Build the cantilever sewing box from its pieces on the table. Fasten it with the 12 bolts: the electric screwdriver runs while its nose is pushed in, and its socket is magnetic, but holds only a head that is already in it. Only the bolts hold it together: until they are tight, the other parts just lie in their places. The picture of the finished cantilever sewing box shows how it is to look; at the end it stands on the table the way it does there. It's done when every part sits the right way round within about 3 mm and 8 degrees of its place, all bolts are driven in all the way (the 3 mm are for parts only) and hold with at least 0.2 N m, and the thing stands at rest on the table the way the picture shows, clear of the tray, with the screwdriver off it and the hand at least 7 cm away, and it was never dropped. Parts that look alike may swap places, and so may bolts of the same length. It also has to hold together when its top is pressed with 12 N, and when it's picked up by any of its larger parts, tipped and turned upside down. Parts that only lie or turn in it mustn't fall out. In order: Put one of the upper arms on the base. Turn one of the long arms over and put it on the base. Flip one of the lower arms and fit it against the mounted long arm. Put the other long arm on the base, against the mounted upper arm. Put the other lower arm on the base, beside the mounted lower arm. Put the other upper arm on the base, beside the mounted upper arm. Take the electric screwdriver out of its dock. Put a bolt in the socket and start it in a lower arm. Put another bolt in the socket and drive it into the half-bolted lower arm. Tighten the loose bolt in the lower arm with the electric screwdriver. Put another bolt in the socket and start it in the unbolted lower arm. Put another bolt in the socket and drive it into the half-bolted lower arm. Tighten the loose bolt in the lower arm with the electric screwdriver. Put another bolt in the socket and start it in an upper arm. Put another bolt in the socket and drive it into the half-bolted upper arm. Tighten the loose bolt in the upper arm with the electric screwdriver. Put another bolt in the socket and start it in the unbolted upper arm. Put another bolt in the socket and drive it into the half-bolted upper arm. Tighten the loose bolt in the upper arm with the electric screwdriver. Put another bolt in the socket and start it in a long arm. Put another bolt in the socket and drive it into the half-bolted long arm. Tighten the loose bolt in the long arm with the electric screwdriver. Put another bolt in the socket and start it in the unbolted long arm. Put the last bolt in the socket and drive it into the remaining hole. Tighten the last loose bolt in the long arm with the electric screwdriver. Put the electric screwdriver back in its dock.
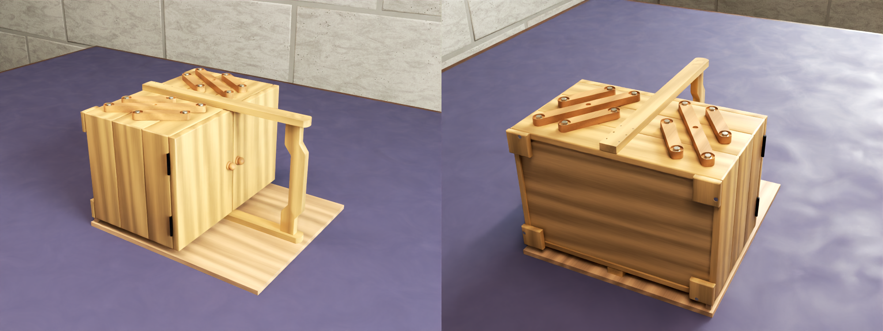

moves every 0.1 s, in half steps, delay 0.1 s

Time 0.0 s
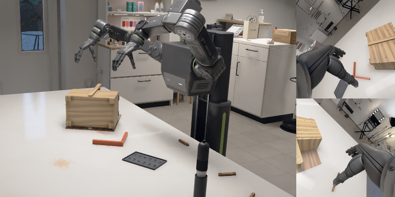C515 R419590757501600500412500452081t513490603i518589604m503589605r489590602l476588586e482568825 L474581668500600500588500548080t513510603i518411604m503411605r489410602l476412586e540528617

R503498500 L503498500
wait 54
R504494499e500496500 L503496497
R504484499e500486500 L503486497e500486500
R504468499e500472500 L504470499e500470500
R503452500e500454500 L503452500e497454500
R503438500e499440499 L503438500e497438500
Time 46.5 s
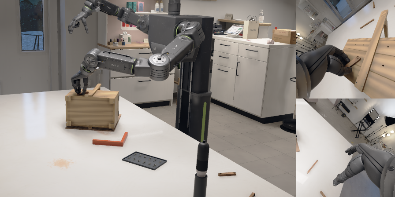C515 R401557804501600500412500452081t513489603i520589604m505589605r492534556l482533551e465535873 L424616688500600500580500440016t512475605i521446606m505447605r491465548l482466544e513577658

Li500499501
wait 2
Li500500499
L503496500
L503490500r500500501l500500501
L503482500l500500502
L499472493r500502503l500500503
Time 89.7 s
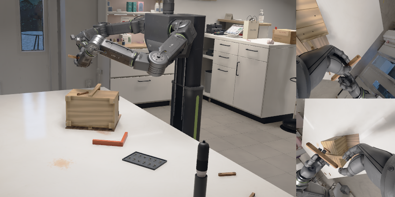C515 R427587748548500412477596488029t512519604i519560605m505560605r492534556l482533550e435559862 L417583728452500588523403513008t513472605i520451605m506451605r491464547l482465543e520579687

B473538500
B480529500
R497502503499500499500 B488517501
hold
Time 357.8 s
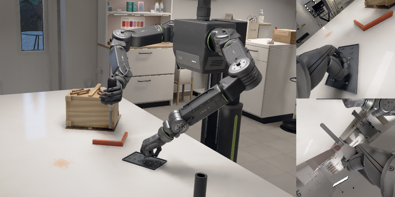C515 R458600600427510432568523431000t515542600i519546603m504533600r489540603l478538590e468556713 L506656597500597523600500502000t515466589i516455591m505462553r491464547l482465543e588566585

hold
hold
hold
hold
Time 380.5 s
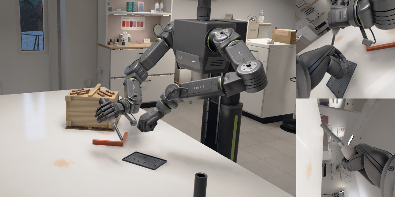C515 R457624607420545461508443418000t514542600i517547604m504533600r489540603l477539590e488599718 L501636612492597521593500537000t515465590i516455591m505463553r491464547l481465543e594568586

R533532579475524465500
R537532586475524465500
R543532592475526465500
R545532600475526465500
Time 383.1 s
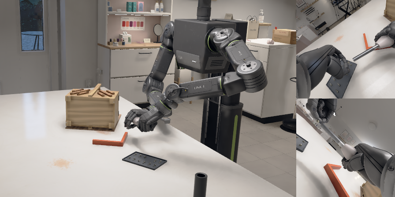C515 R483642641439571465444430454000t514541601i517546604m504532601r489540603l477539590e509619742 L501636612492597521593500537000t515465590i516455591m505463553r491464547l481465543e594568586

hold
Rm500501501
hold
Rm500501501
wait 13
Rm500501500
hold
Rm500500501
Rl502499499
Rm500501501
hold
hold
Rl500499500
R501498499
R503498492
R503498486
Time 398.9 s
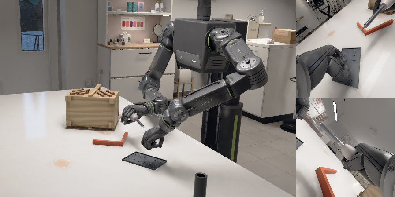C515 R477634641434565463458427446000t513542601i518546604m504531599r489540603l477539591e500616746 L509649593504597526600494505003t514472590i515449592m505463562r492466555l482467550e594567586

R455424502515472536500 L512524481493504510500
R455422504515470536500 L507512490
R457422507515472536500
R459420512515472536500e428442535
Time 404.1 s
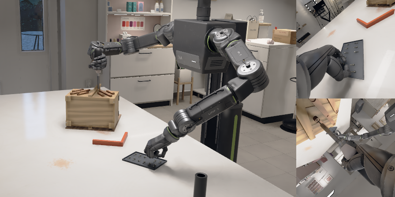C515 R438585685460512409591520463000t514542600i518546604m504531599r489540603l477539590e475573794 L511653590500598522600500502003t514472590i515449592m505463562r492466555l482467550e595569586

R503500500
R503502500
R503504500
hold
R503502500
R503502500
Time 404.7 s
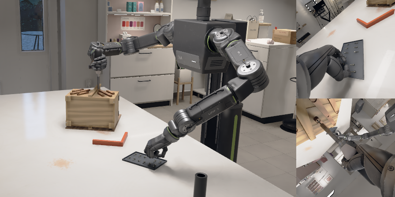C515 R438585684460512409591520463000t514542600i518546604m504531599r489540603l477539590e475573794 L511653590500598522600500502003t514472590i515449592m505463562r492466555l482467550e595569586

hold
R503502503
hold
R503502503
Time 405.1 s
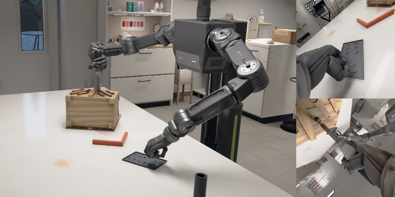C515 R438586684460512409591520463000t514542600i518546604m504531599r489540603l477539590e475574794 L511653590500598522600500502003t514472590i515449592m505463562r492466555l482467550e595569586

hold
hold
R501500501
R501500501
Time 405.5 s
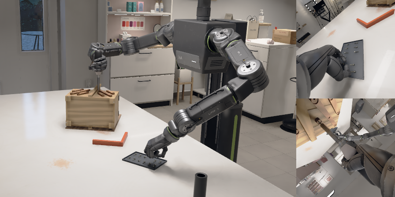C515 R438587684460512409591520463000t514542600i518546604m504531599r489540603l477539590e475574794 L511653590500598522600500502003t514472590i515449592m505463562r492466555l482467550e595569586

hold
R503500500
R504500502
R503500503
R503500503
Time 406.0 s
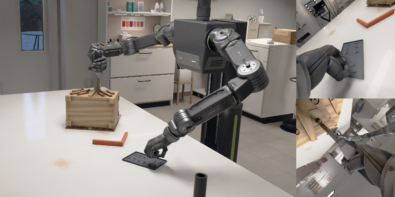C515 R438587684460512409591520463000t514542600i518546604m504531599r489540603l477539590e476574794 L511653590500598522600500502003t514472590i515449592m505463562r492466555l482467550e595569586

hold
R501500501
hold
hold
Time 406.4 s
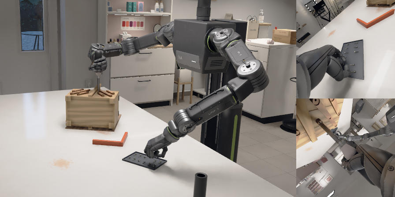C515 R438587684460512409591520463000t514542600i518546604m504531599r489540603l477539590e476574794 L511653590500598522600500502003t514472590i515449592m505463562r492466555l482467550e595569586

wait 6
R503498503
R504496504
R505496506
R505496506
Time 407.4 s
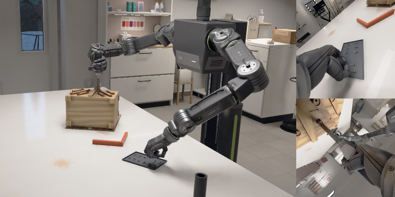C515 R438587685460512409591520463000t514542600i518546604m504531599r489540603l477539590e476574794 L511653590500598522600500502003t514472590i515449592m505463562r492466555l482467550e595569586

hold
R503498503
hold
R501500501
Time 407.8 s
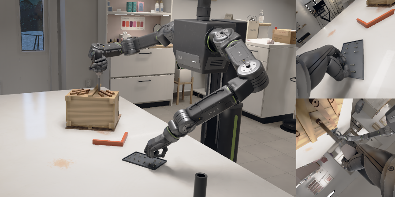C515 R438587685460512409591520463000t514542600i518546604m504531599r489540603l477539590e476574795 L511653590500598522600500502003t514472590i515449592m505463562r492466555l482467550e595569586

R501502501
hold
R501502501
hold
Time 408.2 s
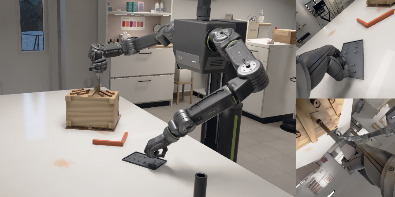C515 R438588685460512409591520463000t514542600i518546604m504531599r489540603l477539590e476574794 L511653590500598522600500502003t514472590i515449592m505463562r492466555l482467550e595569586

R503502503
R501498501
hold
hold
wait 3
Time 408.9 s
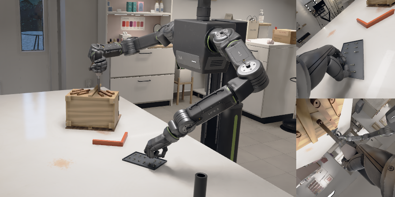C515 R438588685460512409591520463000t514542600i518546604m504531599r489540603l477539590e476574794 L511653590500598522600500502003t514472590i515449592m505463562r492466555l482467550e595569586

hold
hold
R504500502
hold
Rt505513494
hold
hold
hold
R501498501
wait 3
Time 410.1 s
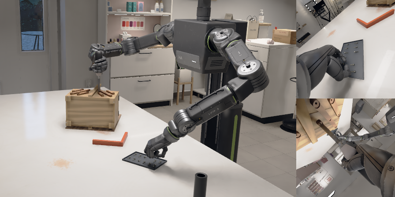C515 R438588685460512409591520463000t514542600i518546604m504531599r489540603l477539590e476574794 L511653590500598522600500502003t514472590i515449592m505463562r492466555l482467550e595569586

hold
hold
hold
Rl502498499
hold
hold
hold
Rl501499500
hold
hold
hold
Rl501499499
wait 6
Rl500499500
hold
hold
hold
hold
hold
R501496501
R503494503
R503492503
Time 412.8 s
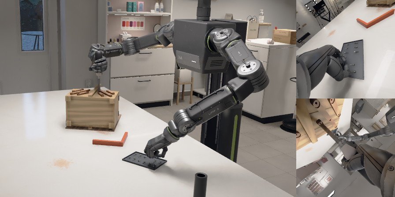C515 R438588685460512409591520463000t514542601i518546604m504531599r489540603l477539590e476574794 L511653590500598522600500502003t514472590i515449592m505463562r492466555l482467550e595569586

hold
R504496502
hold
R503500503m500499500
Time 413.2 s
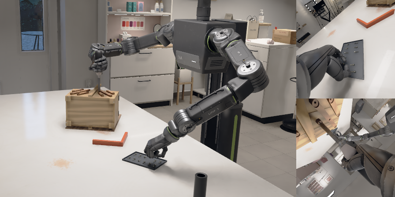C515 R438587685460512409591520463000t514542601i518546604m504531599r489540603l477539590e476574795 L511653590500598522600500502003t514472590i515449592m505463562r492466555l482467550e595569586

R503502503
hold
R501502501m500498499
hold
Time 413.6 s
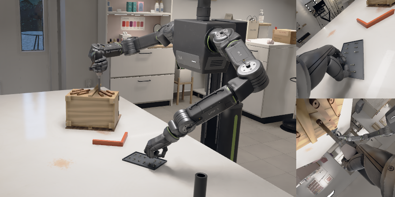C515 R438588685460512409591520463000t514542601i518546604m504531600r489540603l477539590e476574795 L511653590500598522600500502003t514472590i515449592m505463562r492466555l482467550e595569586

hold
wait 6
Rm500498498
R503496503
R503494503
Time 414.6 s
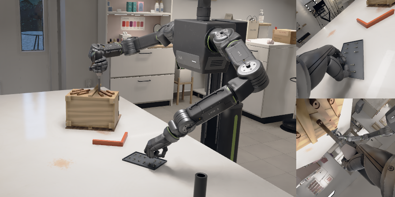C515 R438588685460512409591520463000t514542601i518546604m504531599r489540603l477539590e476574795 L511653590500598522600500502003t514472590i515449592m505463562r492466555l482467550e595569586

R504494502m500499499
hold
hold
hold
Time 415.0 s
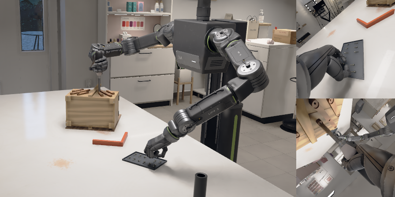C515 R439587685460512409591520463000t514542601i518546604m504531599r489540603l477539590e476574795 L511653590500598522600500502003t514472590i515449592m505463562r492466555l482467550e595569586

R501500501
hold
R501502501
hold
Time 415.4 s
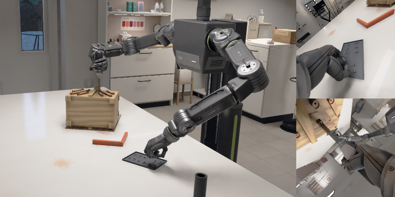C515 R438588685460512409591520463000t514542601i518546604m504531599r489540603l477539590e476574795 L511653590500598522600500502003t514472590i515449592m505463562r492466555l482467550e595569586

hold
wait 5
R503498503
R503496503
hold
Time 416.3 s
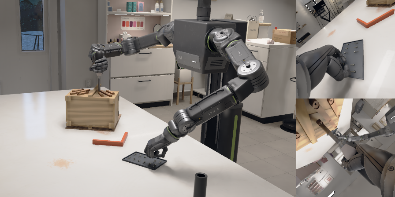C515 R439588685460512409591520463000t514542601i518546604m504531599r489540603l477539590e476574795 L511653590500598522600500502003t514472590i515449592m505463562r492466555l482467550e595569586

R501494501
Rt504513494
R501496501
hold
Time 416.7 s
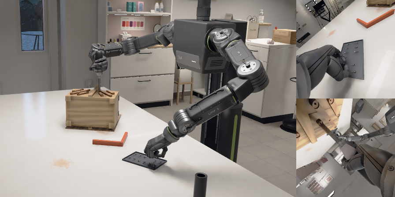C515 R438587685460512409591520463000t514542601i518546604m504531599r489540603l477539590e476574795 L511653590500598522600500502003t514472590i515449592m505463562r492466555l482467550e595569586

R501500501
hold
R503500503
R503500503
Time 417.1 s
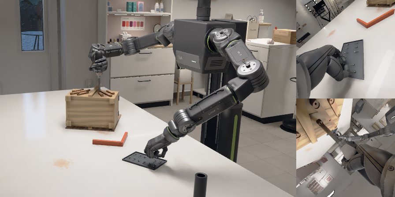C515 R438588685460512409591520463000t514542601i518546604m504531599r489540603l477539590e476574795 L511653590500598522600500502003t514472590i515449592m505463562r492466555l482467550e595569586

hold
hold
R501500501
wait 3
R501498501
R501494501
R503492500
R504492499
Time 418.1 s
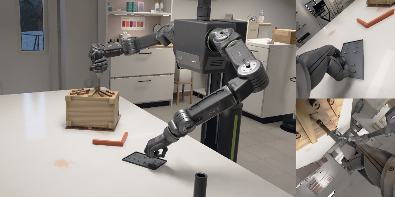C515 R438588685460512409591520463000t514542600i518546604m504531599r489540603l477539590e476574795 L511653590500598522600500502003t514472590i515449592m505463562r492466555l482467550e595569586

R504494499
R503498500
hold
R501500501
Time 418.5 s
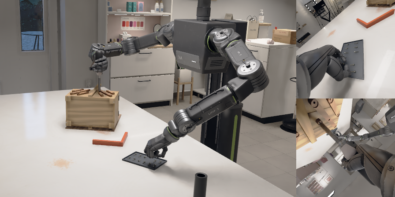C515 R439587685460512409591520463000t514542601i518546604m504531599r489540603l477539590e476574795 L511653590500598522600500502003t514472590i515449592m505463562r492466555l482467550e595569586

R501500501
R503502503
hold
hold
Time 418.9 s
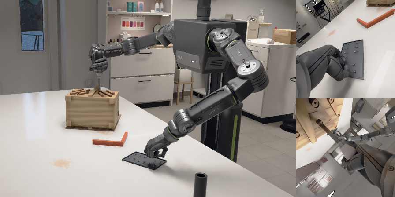C515 R439588685460512409591520463000t514542601i518546604m504531599r489540603l477539590e476574795 L511653590500598522600500502003t514472590i515449592m505463562r492466555l482467550e595569586

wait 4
Rt505513494
R501496501
hold
R501494499
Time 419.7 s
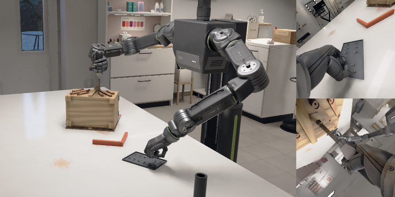C515 R439588685460512409591520463000t514542601i518546604m504531599r489540603l477539590e476574795 L511653590500598522600500502003t514472590i515449592m505463562r492466555l482467550e595569586

Rm500499500
hold
hold
R503500503m500499499
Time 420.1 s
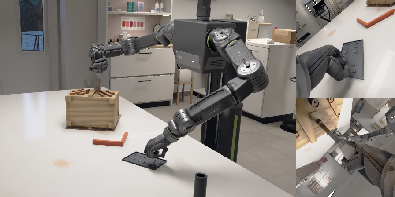C515 R439587685460512409591520463000t514542601i518546604m504531600r489540603l477539590e476574795 L511653590500598522600500502003t514472590i515449592m505463562r492466555l482467550e595569586

hold
hold
R501500501
hold
